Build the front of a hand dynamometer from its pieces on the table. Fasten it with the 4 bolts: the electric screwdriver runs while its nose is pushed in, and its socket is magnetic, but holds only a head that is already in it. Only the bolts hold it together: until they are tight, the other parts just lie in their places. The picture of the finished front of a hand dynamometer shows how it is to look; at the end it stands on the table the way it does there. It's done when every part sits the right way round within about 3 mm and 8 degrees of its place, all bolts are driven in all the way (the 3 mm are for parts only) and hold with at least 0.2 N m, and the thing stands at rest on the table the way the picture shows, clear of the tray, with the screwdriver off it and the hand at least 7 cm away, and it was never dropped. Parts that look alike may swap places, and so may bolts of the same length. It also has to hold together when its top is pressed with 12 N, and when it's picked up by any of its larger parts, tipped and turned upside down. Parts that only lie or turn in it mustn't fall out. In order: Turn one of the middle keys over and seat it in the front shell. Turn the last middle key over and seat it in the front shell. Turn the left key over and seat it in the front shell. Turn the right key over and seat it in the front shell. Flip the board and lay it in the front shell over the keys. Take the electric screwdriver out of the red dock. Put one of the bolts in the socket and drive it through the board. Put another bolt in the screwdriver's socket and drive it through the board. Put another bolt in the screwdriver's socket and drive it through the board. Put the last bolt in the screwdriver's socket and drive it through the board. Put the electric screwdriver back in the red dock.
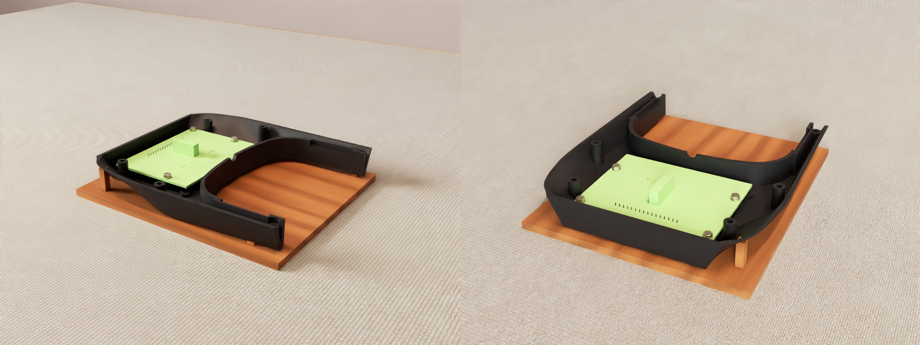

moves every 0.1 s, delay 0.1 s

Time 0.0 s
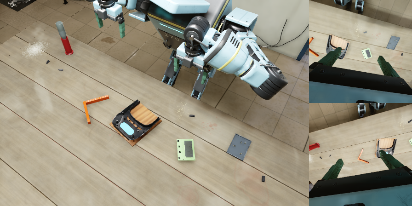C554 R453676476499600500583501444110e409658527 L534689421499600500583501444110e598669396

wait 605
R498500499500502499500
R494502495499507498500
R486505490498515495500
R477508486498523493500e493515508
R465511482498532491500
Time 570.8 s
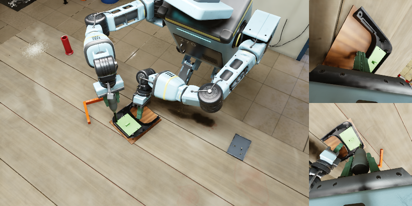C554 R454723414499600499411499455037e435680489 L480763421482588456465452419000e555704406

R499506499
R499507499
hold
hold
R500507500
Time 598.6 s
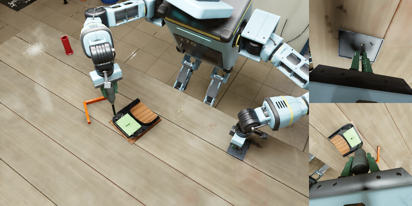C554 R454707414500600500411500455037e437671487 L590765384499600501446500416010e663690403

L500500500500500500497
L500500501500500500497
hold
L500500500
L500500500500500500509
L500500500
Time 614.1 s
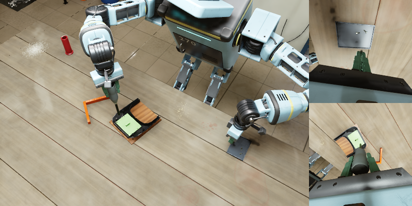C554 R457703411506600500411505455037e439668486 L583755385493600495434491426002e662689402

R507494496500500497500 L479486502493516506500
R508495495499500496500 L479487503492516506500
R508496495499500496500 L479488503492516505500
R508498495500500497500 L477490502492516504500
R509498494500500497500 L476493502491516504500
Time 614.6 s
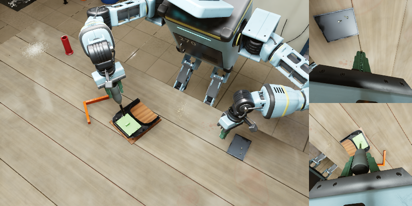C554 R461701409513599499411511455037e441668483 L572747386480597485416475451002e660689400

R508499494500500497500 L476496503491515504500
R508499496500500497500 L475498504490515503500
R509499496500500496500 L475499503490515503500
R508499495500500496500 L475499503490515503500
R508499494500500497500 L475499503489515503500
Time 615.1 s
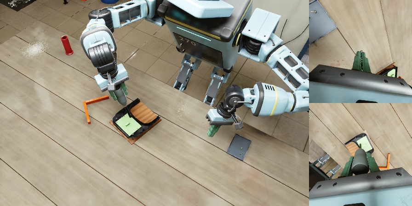C554 R466701406519598499412517455037e443668480 L558746387469592476408464483002e653692396

R509499494499500497500 L475499503489514502500
R509499495499500497500 L476499503489514502500
R508499495500500497500 L476499503488514502500e483504492
R508498495500499496500 L476500503488514502500
R508498494500499496500 L475499503488513501500
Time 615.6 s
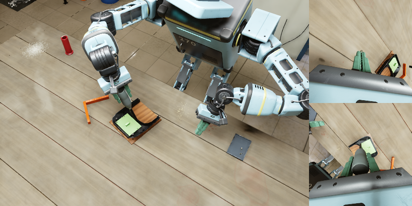C554 R470701403525597499413522455037e445669477 L544745389457584467410461516002e644695391

R508498494499500497500 L475499503487513501500
R508500495500501497500 L476499504486513501500
R509499495500500496500 L476498503486512500500
R509500494500500496500 L475498503486511500500
R508500494500500497500 L475498503486512500500
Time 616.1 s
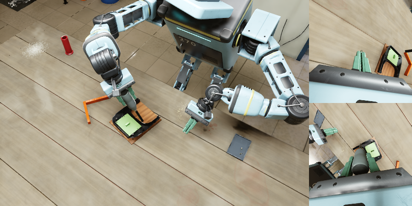C554 R475701400531595499415528454037e448670475 L531745390448574458417468546002e633699388

R508500495500500497500 L476498504486512500500
R508500495499500497500 L476498504485511500500
R507501496499500497500 L476500504485510499500
R505501497500500498500 L476501503485510499500
R504502497 L476502503485510499500
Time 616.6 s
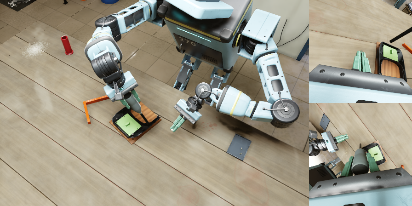C554 R479702397536593498417532454037e451672472 L517744392439562451429485569002e621703386

R503503498 L477503503484509498500e477502499
R503503500 L478504504484509498500
R502503500 L477504504484508498500
R501503500500500499500 L479505504485507498500
R501502500 L482504503487506499500
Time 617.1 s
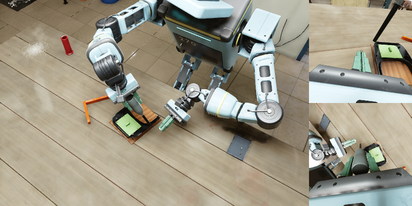C554 R481704396537593499417532454037e451673472 L504746394432549445442511581002e608705386

R501502500 L486503502490505499500
R501501500 L491502502493504499500
R501500500 L495501500496502499500
hold
L499500501
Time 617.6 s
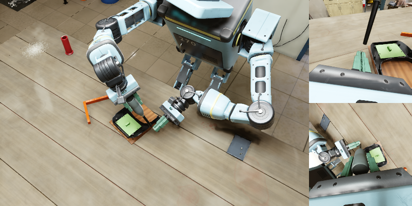C554 R481705396537593499417533454037e451674472 L499747395429542443448524582002e602707387

hold
L500500500
hold
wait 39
R501500501
R503503501
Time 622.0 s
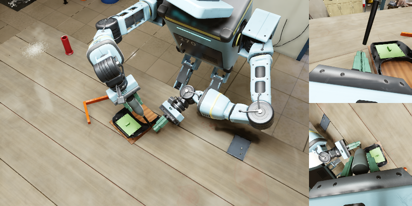C554 R481705396537593499417533454037e451674472 L498747395429542443448523582002e601707387

R504506500
R505507500
R505505500
R503503500 L500499500
hold
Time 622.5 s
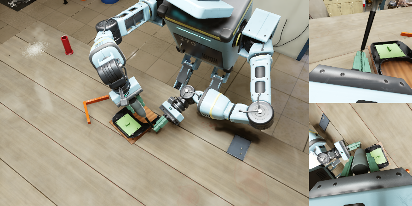C554 R483708396537593499417533454037e451675472 L498747395429542443448523582002e601707387

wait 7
R500500500
hold
R500501500
R501501500
R501501500
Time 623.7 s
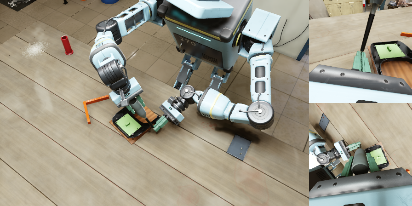C554 R483709396537593499417533454037e451676472 L498747395429542443448523582002e601707387

R501501500
R501502500
R501503500
R502503500
R502503500
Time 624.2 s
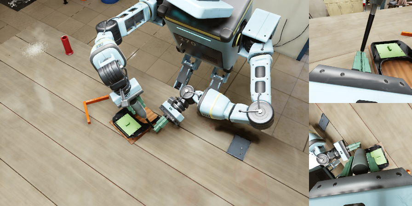C554 R484709396537593499417533454037e451676472 L499748395430543443448523582002e601707387

R502503500
R502504500
R502504500
R502505500
R503505500
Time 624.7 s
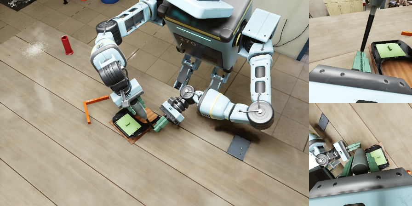C554 R484710396537593498417532454037e451677472 L499748395430544443448523582002e601707387

R503505500
hold
R502505501
R503505501
R502505500
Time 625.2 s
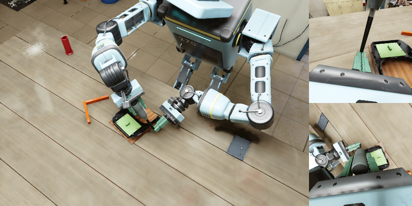C554 R484711396537593498417532454037e451677472 L499748395430543443448523582002e601707387

R503505500
R503506500 L498496500499501502506
R500498501 L500499500500500500500
R500497501
L499498500500500500490
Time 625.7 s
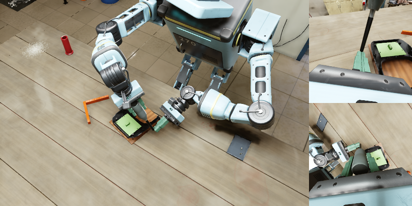C554 R484711396536593498417531454037e451677472 L499749395430544444448523582000e602707387

hold
L499499500
hold
L499500500
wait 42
R502499501
L500499501
R501497501 L502497502
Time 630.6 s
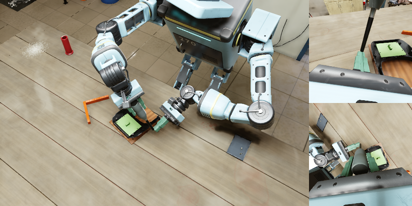C554 R484711396536593498417531455037e451677472 L499748395430544444448523582000e602707387

R500495501 L505496505
R499493501 L507495508
R497492501500500501500 L507495513501501500500
R496492503500500503500 L503496517503502499500
R496494506500500506500 L496498520505503497500
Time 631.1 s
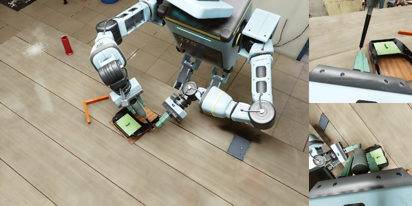C554 R483709396536593499417532454037e451676471 L502746399430545445449522583000e603706387

R495496508500500509500 L485501524508504495500
R494499511501500512500 L473504528511505494500
R493502512501500514500 L465507529512506493500
R493505511501500515500 L464510528512507493500
R495508510501500514500 L469514525512507493500
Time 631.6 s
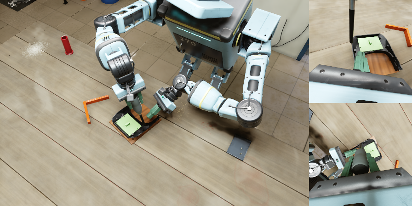C554 R480709401515599500412514455037e449672474 L489748413431560461459512590000e590706388

R497509508500500511500 L476519520510505494500
R498510506500500507500 L483521514508504496500
R499509503500500504500 L490520509505503498500
R500507501 L496515504
R500503500 L499510502501501500500
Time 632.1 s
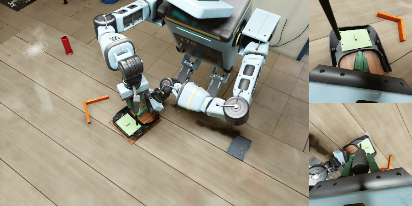C554 R479714405500600500411500455037e448671475 L479758421433571476467501594000e580708392

R500501500 L500506500
hold
hold
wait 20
R500500500
R500501500 L500501501
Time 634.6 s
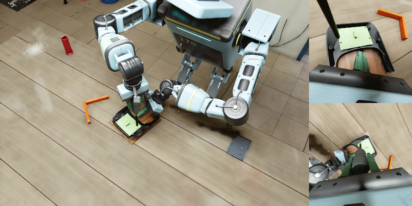C554 R479715405500600500411500455037e448672475 L479760422433571476467501594000e580710393

R500504501 L500503501
R500506501 L500504501
R500507500 L500504500
R500507500 L500504500
R500506500 L500505500
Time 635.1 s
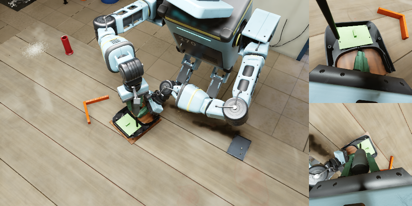C554 R479718405500600500411500455037e447673475 L479762422433571476467501594000e580711393

R500503500 L500504501
R500501500 L500504501
R500501500
hold
hold
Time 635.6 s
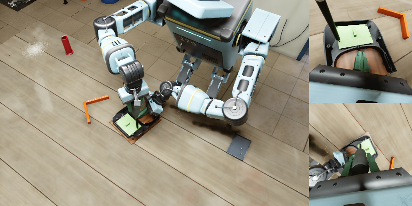C554 R479720405500600500411500455037e447675475 L479763422433570476467501594000e580711394

hold
hold
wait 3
R500500500
hold
R500501500
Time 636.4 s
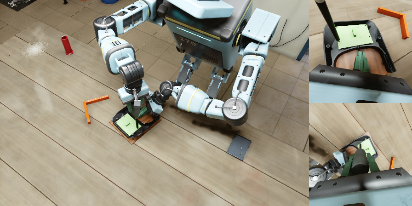C554 R479720405500600500411500455037e447675475 L478763422433570476467500595000e579712394

R500501500
R500501500
R500501500
hold
R500500500
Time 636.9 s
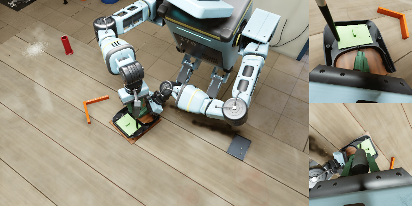C554 R479721405500600500411500455037e447675475 L478763422433570476467500595000e579712394

R499501500
R499501500
R499501499
R500501499
hold
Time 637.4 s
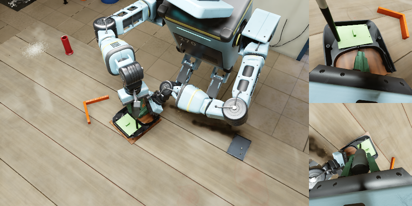C554 R479722405500600500411500455037e447676475 L478763422433570476467500595000e579712394

R501501500
hold
hold
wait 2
Re501509499
hold
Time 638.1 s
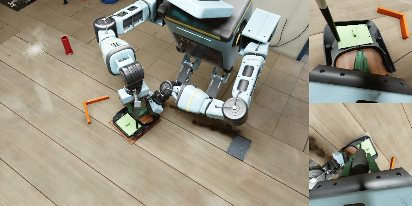C554 R479722405499600500411499455037e447676475 L478763422433570476467500595000e580712394

R500502500
R500503500
R500504500
R500505499
hold
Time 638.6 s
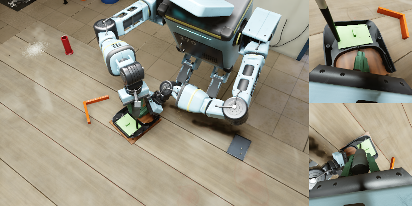C554 R479722405499600500411499455037e447678475 L478763422433570476467501594000e580711394

R500504500
R500505500
hold
R500505499
hold
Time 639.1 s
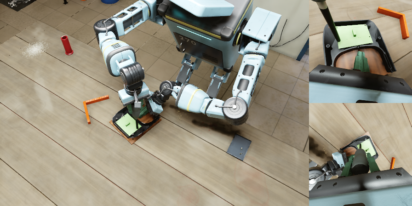C554 R479723405499600500411499455037e447678475 L478763422433570476467501594000e580711394

R500505500
R500506500
hold
hold
hold
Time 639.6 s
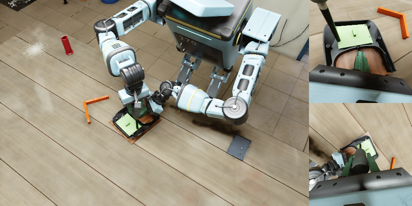C554 R479723405499600500411499455037e447678475 L479763422433570476467501594000e580711394

hold
R500506500
hold
hold
R500506499
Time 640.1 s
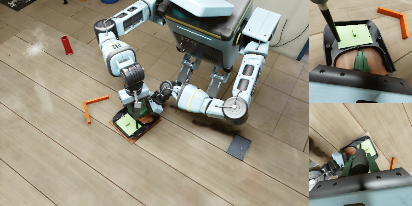C554 R479723405499600500411499455037e447678475 L479763422433570476467501594000e580711394

hold
hold
R500507500
R500506500
hold
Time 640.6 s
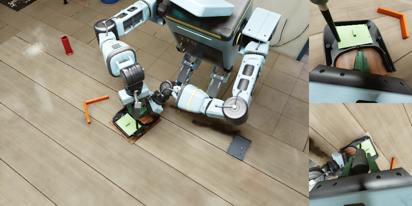C554 R479724405499600500411499455037e448679475 L479763422433570476467501594000e580711394

hold
R500506500
hold
hold
R500507499
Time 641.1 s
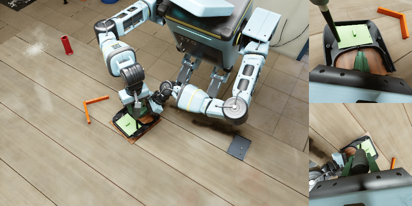C554 R479724405499600500411499455037e447679475 L479763422433570476467501594000e580711394

hold
R500506500
R500506500
hold
hold
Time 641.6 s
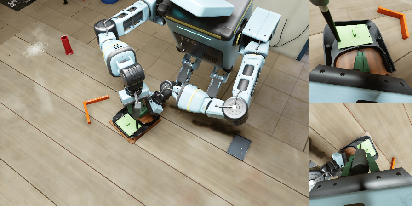C554 R479724405499600500411499455037e447679475 L479763422433570476467501594000e580711394

hold
hold
hold
hold
Re501514499
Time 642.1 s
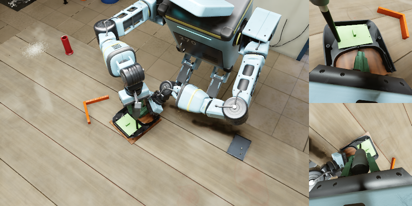C554 R479724405499600500411499455037e447679475 L479763422433570476467501594000e580711394

hold
hold
hold
hold
hold
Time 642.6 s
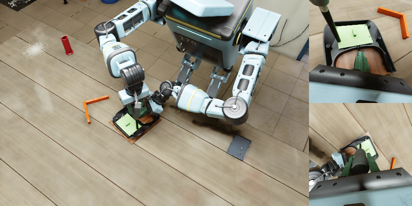C554 R479724405499600500411499454037e448681474 L479763422433570476467501594000e580711394

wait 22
R500505500
R499503500
R499500500
R499496499
R500493499
R500487500
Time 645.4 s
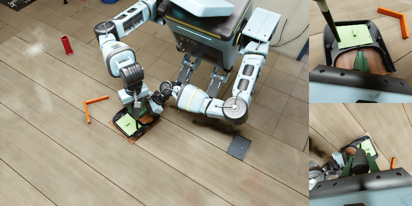C554 R479723405500600500411500455037e448681475 L478763422433570476467500594000e580711394

R500479500500500500500
R499476500e502484499 L503501501
R499475499e502478500 L505498502
R499476499 L508492501
R500480500 L511485501501499498500
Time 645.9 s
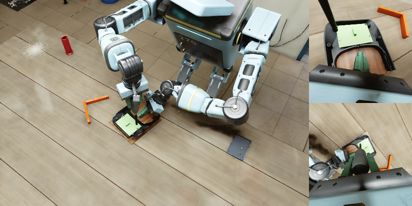C554 R478712404500600500411500455037e448674474 L480762423433571476467500594000e580710394

R501485500 L517480498502499497500
R500491500 L524479494502498497500
R501496500 L530479489503498495500
L535481486505497494500
L539483484506497493500
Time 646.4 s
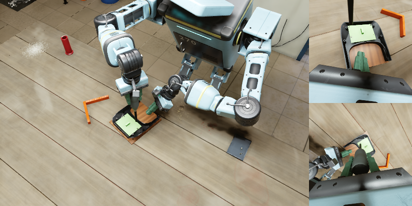C554 R479706404500600500411500455037e449670474 L492751419439576478464499593000e588703389

L542487483506497492514
L544490481505496492508
L546494481505496492507
L548498480505496492500
L548500480505496492505
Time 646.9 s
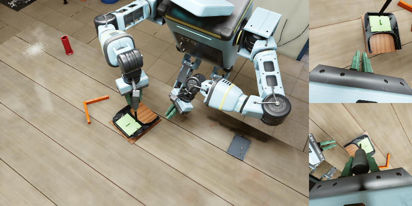C554 R479706404500600500411500455037e449670474 L516745410451585482457495590010e609693384

L548501480505496492500
L547501480505496492500
L547502480505496491500
L546502480505496491500
L546501480504496492500
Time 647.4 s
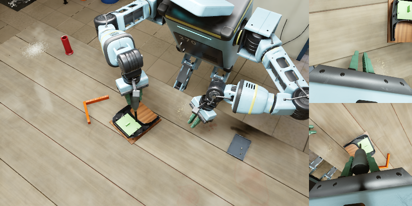C554 R479706404500600500411500455037e449670474 L542746399466593487450493586013e634688387

L547501480504496492505
R500499500 L546501481504496492500
L545502481504495492497
L545504481504495491500
L546506480504496491500
